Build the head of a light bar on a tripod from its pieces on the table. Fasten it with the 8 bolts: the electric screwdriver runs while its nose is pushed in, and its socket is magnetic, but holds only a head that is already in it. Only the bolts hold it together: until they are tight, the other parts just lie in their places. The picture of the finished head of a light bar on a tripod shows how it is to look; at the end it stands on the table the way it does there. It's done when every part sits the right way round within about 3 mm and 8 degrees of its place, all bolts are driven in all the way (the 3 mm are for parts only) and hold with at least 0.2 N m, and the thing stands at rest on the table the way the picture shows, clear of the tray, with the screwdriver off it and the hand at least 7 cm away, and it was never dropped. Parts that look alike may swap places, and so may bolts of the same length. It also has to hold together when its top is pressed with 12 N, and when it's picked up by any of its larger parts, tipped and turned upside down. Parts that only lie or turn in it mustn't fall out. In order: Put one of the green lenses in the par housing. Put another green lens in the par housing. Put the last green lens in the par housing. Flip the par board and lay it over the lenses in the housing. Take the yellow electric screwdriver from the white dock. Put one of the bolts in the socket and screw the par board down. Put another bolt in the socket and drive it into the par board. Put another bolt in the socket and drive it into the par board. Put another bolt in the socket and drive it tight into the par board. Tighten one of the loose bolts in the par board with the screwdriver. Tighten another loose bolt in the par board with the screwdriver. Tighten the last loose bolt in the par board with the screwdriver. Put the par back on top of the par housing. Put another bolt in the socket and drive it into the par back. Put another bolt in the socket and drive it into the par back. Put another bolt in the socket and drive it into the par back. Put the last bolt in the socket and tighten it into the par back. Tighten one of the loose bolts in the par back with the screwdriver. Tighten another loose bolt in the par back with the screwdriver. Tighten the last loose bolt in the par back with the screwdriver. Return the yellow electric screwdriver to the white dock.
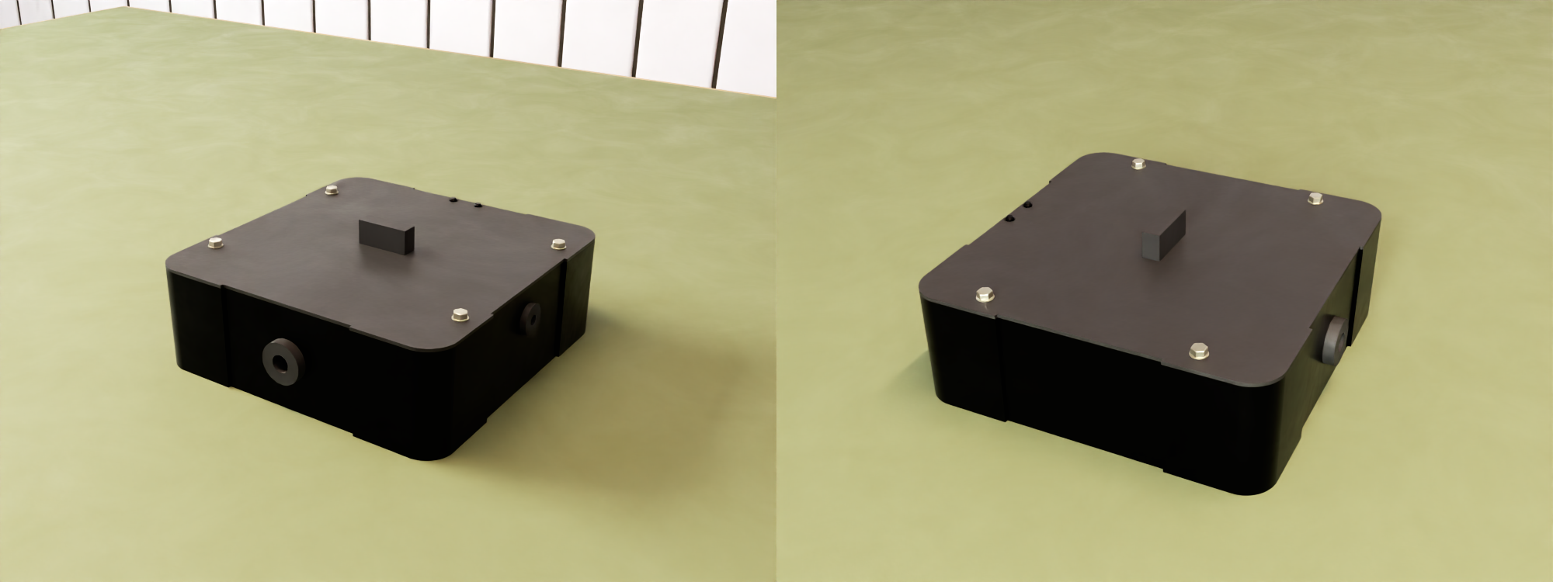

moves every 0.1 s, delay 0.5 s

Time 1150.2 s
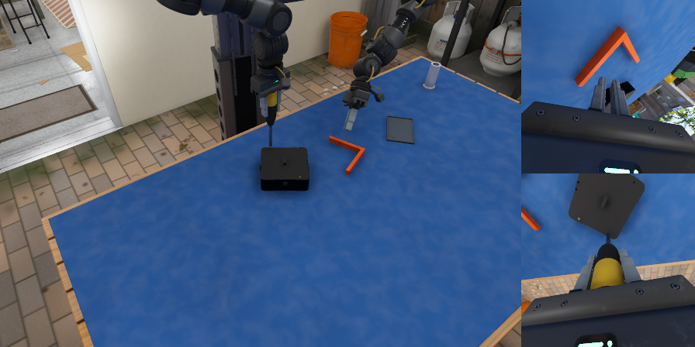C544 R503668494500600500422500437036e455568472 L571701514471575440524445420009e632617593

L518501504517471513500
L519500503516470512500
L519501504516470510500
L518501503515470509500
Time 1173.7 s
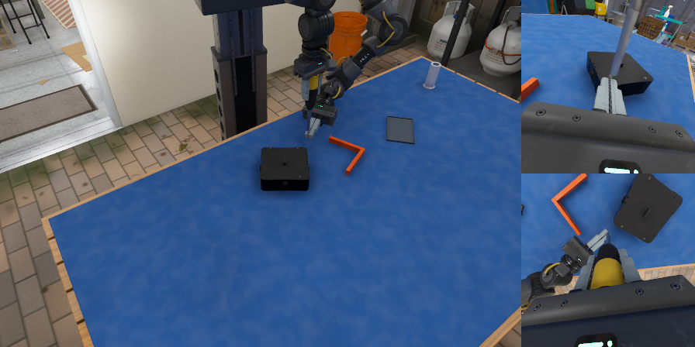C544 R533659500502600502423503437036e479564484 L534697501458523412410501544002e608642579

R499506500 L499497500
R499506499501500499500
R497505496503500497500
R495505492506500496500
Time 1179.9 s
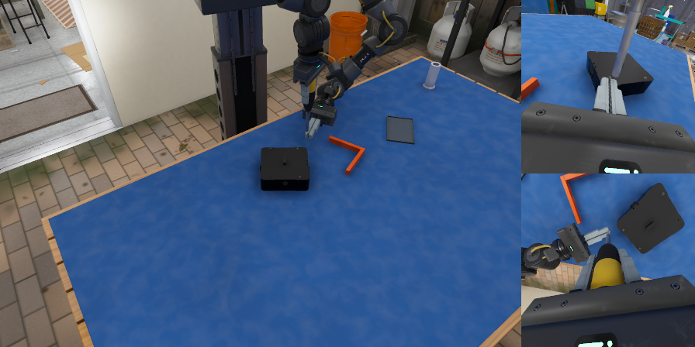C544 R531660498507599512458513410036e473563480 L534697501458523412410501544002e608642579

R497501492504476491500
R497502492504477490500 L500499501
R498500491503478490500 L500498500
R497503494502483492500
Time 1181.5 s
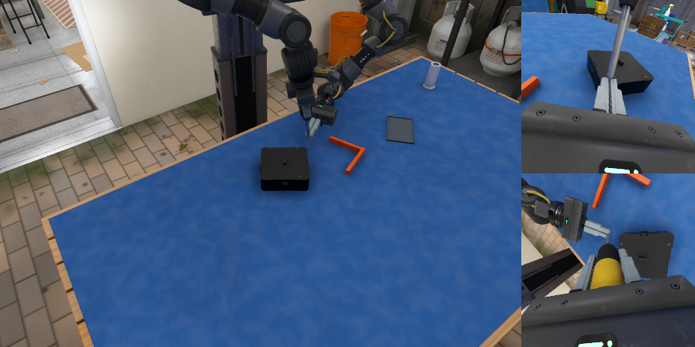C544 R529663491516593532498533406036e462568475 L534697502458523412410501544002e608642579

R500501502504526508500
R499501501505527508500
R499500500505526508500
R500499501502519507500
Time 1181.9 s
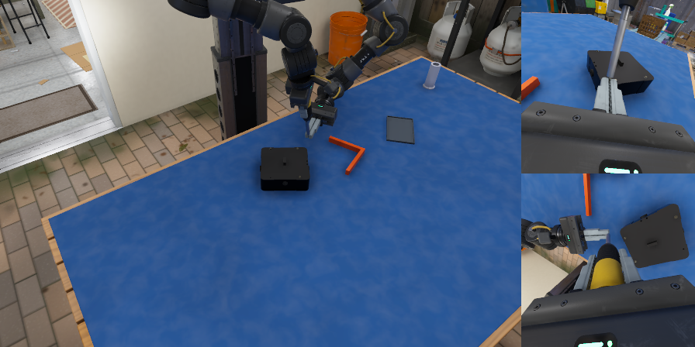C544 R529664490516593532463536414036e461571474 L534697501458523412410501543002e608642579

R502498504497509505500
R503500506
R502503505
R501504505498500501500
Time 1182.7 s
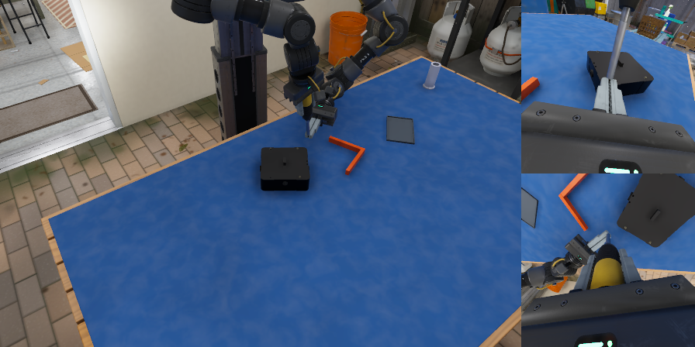C544 R529664492514595528424529442036e462574474 L534697502458523412410501544002e608642579

hold
R499500500
R498497499
hold
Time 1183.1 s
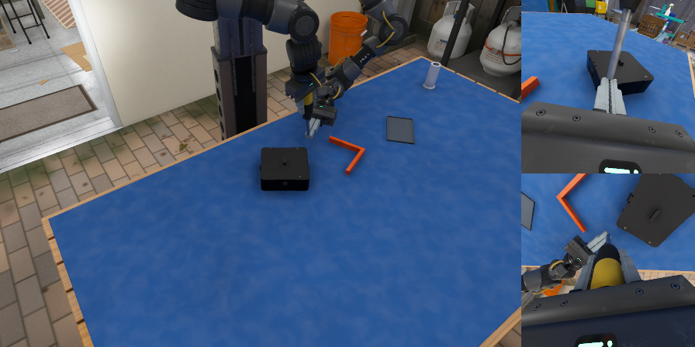C544 R530663494511597521423522440036e465573476 L534697502458523412410501544002e608642579

R499499501
R500500501
hold
hold
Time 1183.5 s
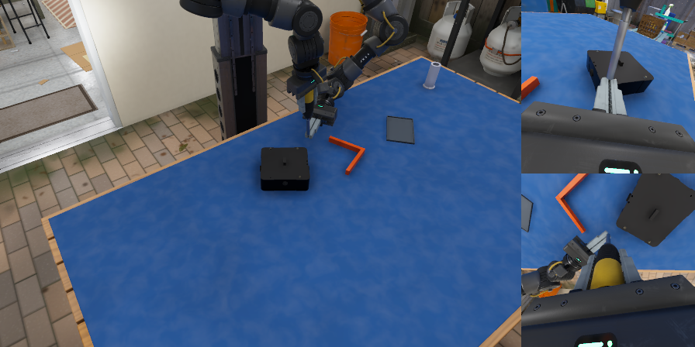C544 R530663494511597520423521440036e466572476 L534697501458523412410500544002e608642579

hold
hold
hold
hold
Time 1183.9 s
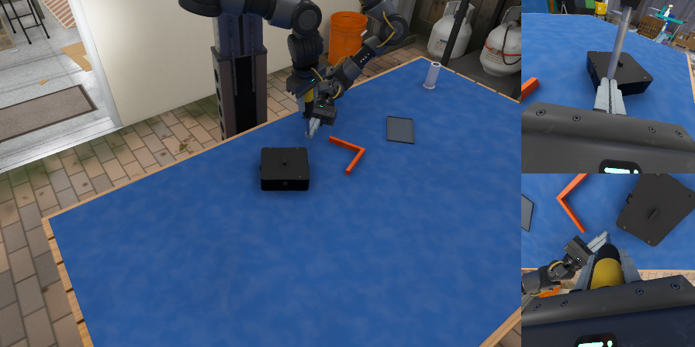C544 R530662494511597520423521440036e466571476 L534697501458523412410501544001e608642579

hold
hold
hold
hold
L500499500500500500514
L500499500500500500509
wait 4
R500499500 L500499501
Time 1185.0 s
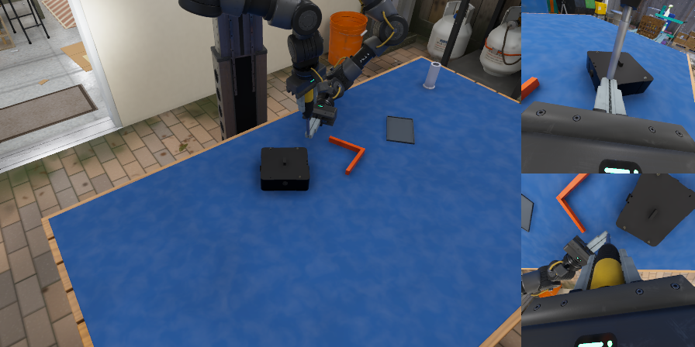C544 R530662494511597520423521440036e466572476 L534697501458523412410500544002e608642579

R500497500 L501499503
R500494499 L502498508
R499491497 L504498513
R497488495499500500500 L504497513500499500500
R494488492 L501497510500498500500
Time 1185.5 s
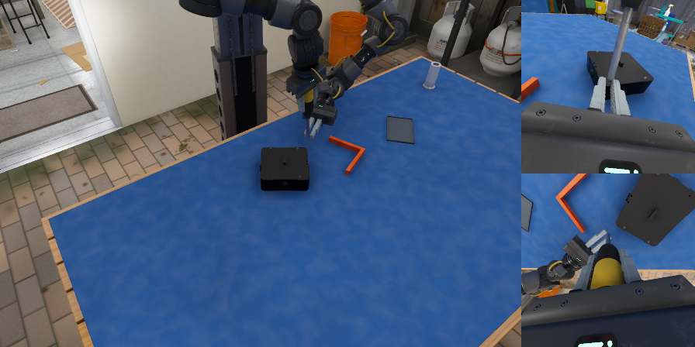C544 R530663494511597520423521440036e466572476 L534697501458523412410501544010e608642579

R489490488498500501500 L492498503500496500503
R485493483497500502500 L482500493500494500500
R482496479496500502500 L473501485501493500497
R480497477495500502500 L467502479500492500500
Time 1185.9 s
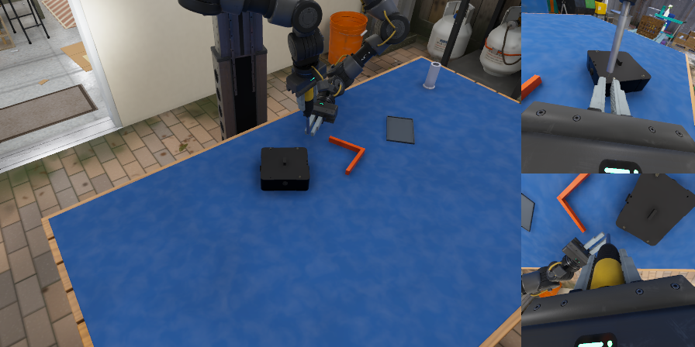C544 R530660493511597520423521439036e465570476 L535696505458523412410501543010e610641582

R479498477495500502500e489489497 L465503478500491500487
R480497476495499503500 L467505479500491500500
R480497476495500503500 L472507482500492500500e459516488
R480498477495500502500 L480508487500494500500
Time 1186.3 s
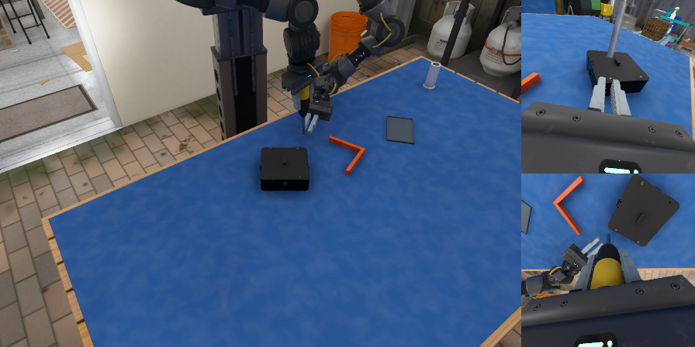C544 R524657487509598516423517439036e461566474 L529696504465523409407500537013e603647581

R479499477496500502500 L488509492
R479499477496500503500 L495509496
R481500478495500503500 L499508499500499500500
R486503481496500502500 L500507500
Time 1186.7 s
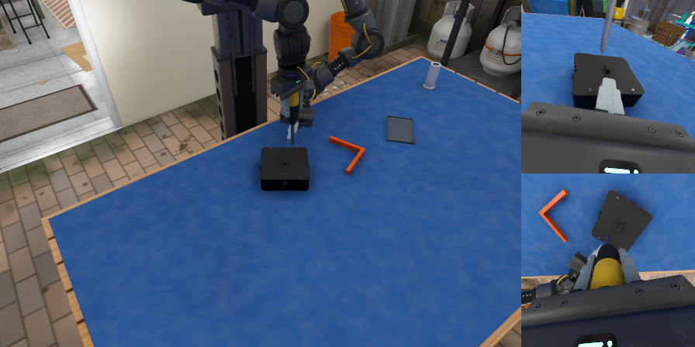C544 R515656476505600508422509438036e457562473 L515698494477523406403500524000e585655576

R488509485497500501500 L500506501
R490516488 L501507501
R492520490 L501508501
R495520492 L501509501
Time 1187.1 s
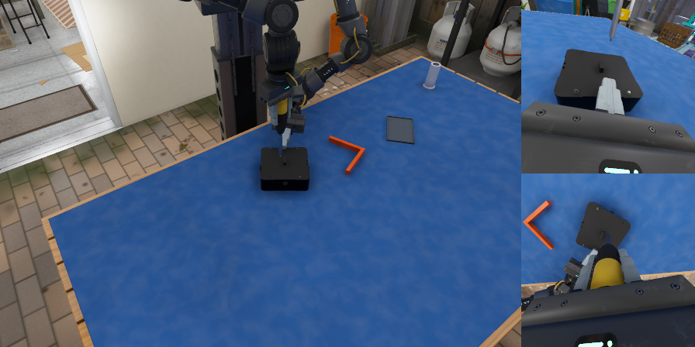C544 R507657466501600502423502437036e452561472 L512702492479523405402500522000e579657575

R498516495 L501510501
R500511498
R500506499
hold
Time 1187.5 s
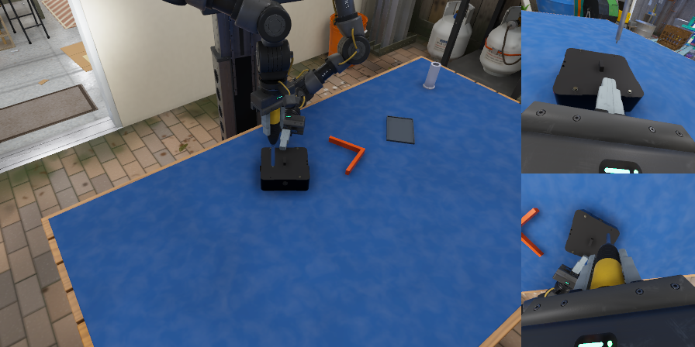C544 R502664462501600500422500437036e449564471 L512702492479521404402500521000e578658576

R500500498
hold
hold
hold
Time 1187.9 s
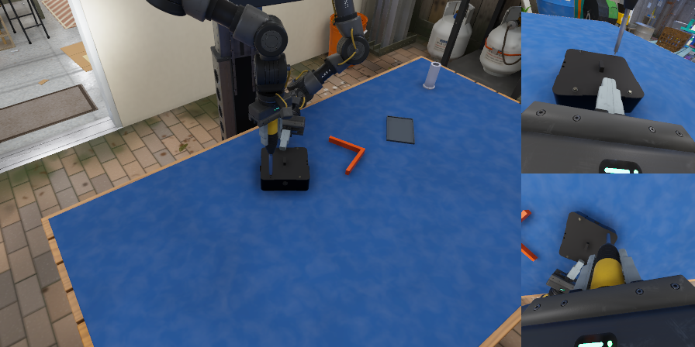C544 R502668461501600500422500437036e450568470 L512702492479520404402499521000e577658576

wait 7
R500500499
R499501500
R499503500
R500504499
R501505499
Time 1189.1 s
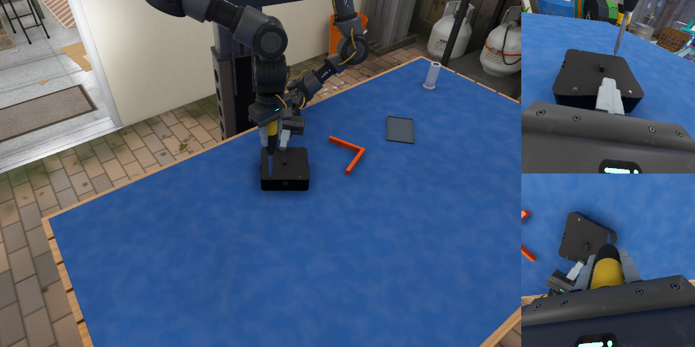C544 R502668461501600500422500437036e450568470 L512702492479520404402499521000e577658576

R502505499
R502506499
R501504500500500500500
R501501501
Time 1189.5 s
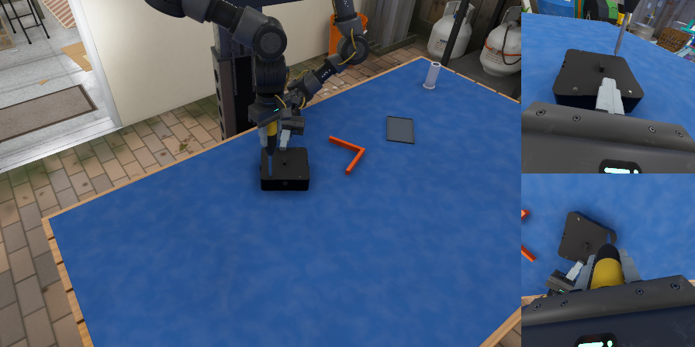C544 R502669461501600500422500437036e449569470 L512702492479520404402499521000e577658576

R500501501
R499501500
R498502499
R498502498
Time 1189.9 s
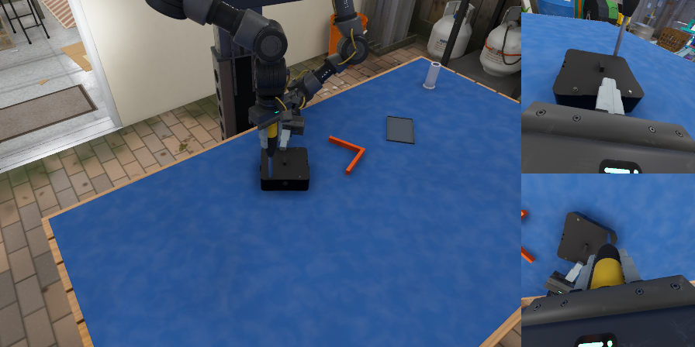C544 R502671461500600500422500437036e450570471 L512702492479520404402499521000e577658576

R499501497
R500501497
R501501497
R501501498
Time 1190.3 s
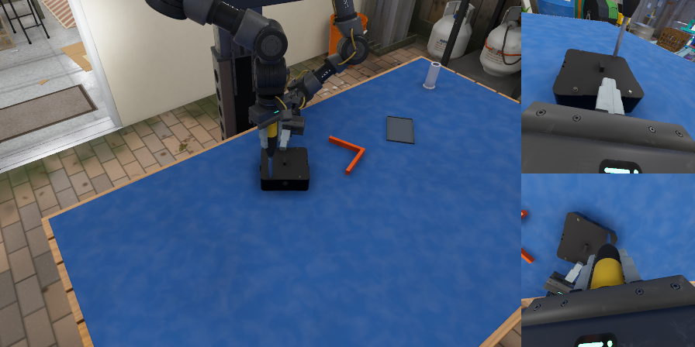C544 R502670461501600499422500437036e449570470 L512702492479520404402499521000e577658576

R500501500
hold
hold
hold
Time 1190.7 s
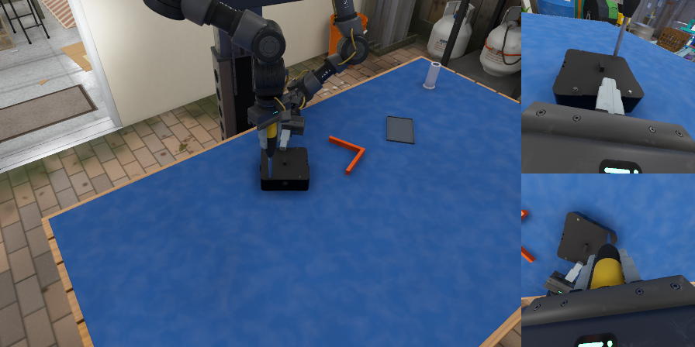C544 R502670461501600500422501437036e449570470 L512702492479520404402499521000e577658576

hold
hold
hold
R500502499
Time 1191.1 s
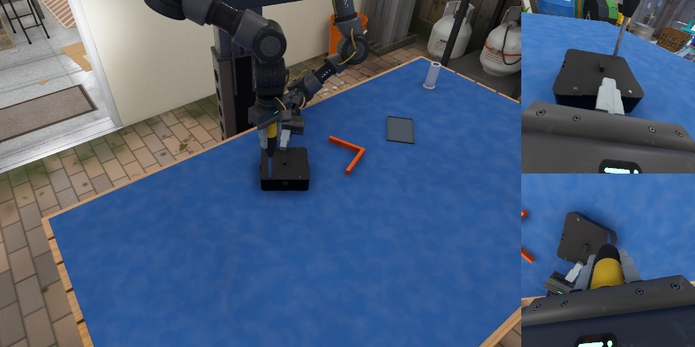C544 R502670461501600499422500437036e449570470 L512702492479520404402499521000e577658576

R500504499
hold
hold
R500504499
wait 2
R500504499
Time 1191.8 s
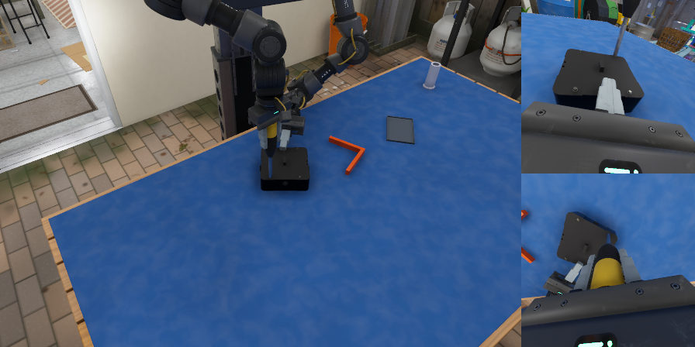C544 R502671461501600499422500437036e449570470 L512702492479520404402499521000e577658576

hold
hold
R500504499
R500505499
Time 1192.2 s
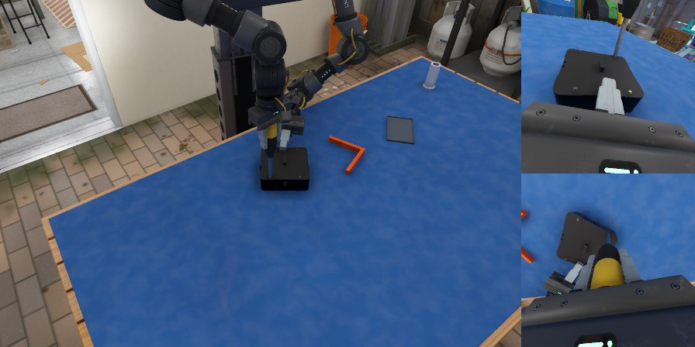C544 R502671461501600499422500437036e449571470 L512702492479520404402499521000e577658576

hold
hold
hold
hold
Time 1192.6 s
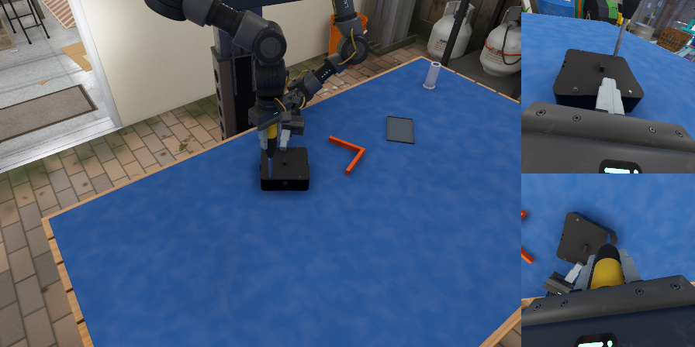C544 R502671461501600499422500437036e450571470 L512702492479520404402499521000e577658576

hold
hold
R500505499
hold
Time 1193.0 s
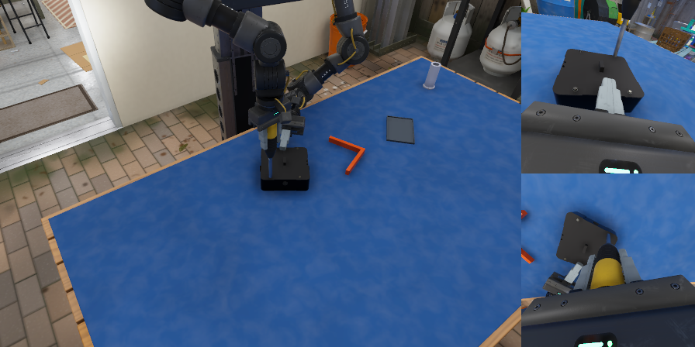C544 R502672461501600499422500437036e450571470 L512702492479520404402499521000e577658576

hold
hold
hold
hold
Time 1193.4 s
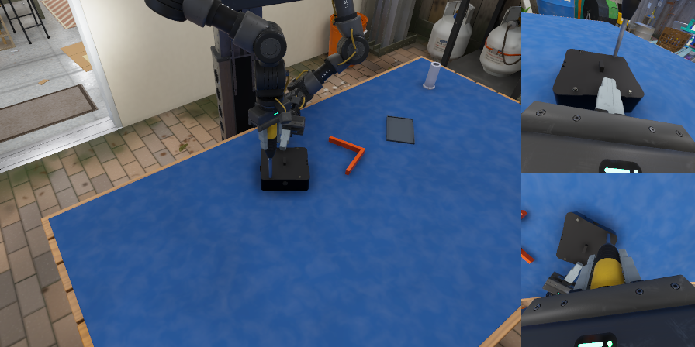C544 R502672461501600499422500437036e450571470 L512702492479520404402499521000e577658576

hold
hold
R500505499
hold
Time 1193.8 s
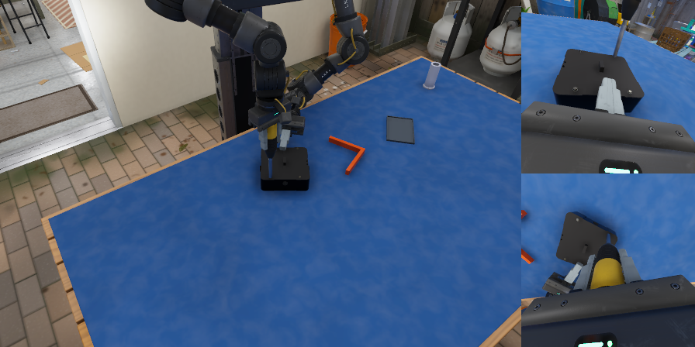C544 R502672461501600499422500437036e450571470 L512702492479520404402499521000e577658576

hold
hold
hold
hold
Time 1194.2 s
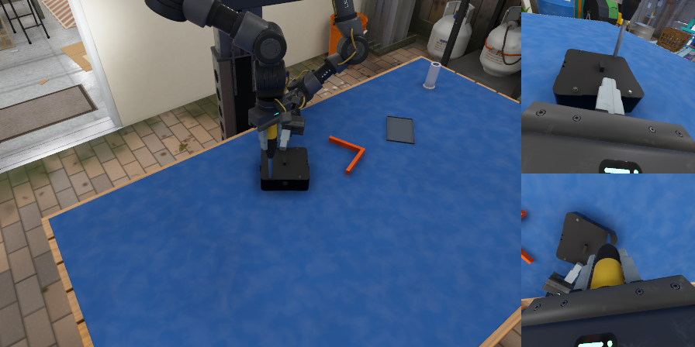C544 R502672461501600499422500437036e450571470 L512702492479520404402499521000e577658576

hold
hold
R500505499
hold
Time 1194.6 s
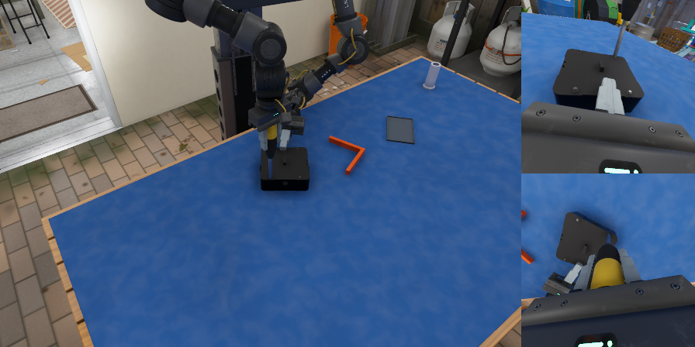C544 R502672461501600499422500437036e450571470 L512702492479520404402499521000e577658576

hold
hold
hold
hold
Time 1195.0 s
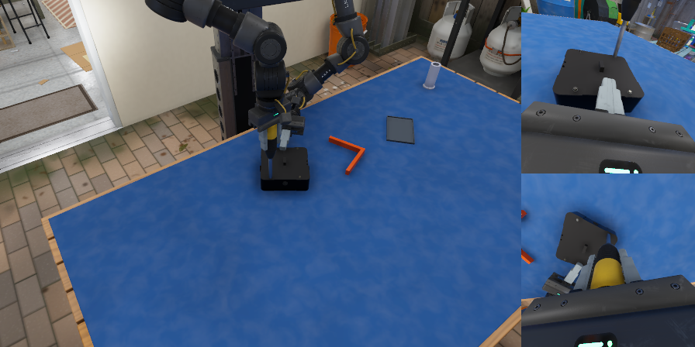C544 R502672461501600499423500436036e450571470 L512702492479520404402499521000e577658576

hold
hold
hold
hold
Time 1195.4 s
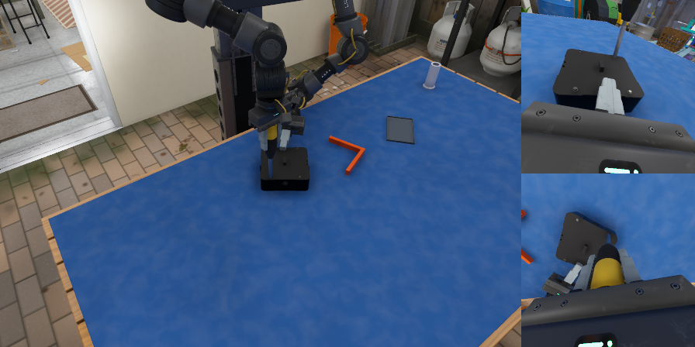C544 R502672461501600499422500437036e450571470 L512702492479520404402499521000e577658576

Re486544499
R500503499
R498498498e490516499 L501510501
R498493498e496489498 Le502500501
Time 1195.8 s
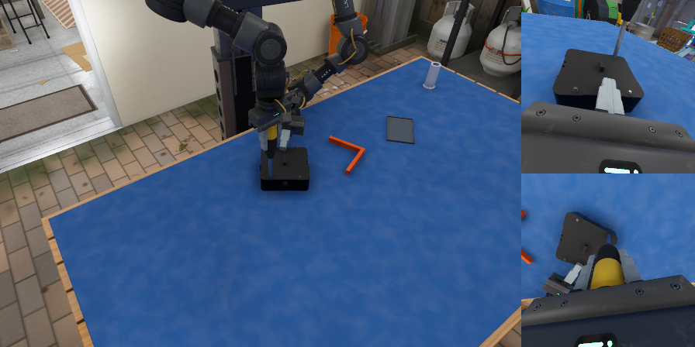C544 R502672461501600499422500437036e450571470 L512702492479520404402499521000e577658576

R499494499
R500496499
hold
hold
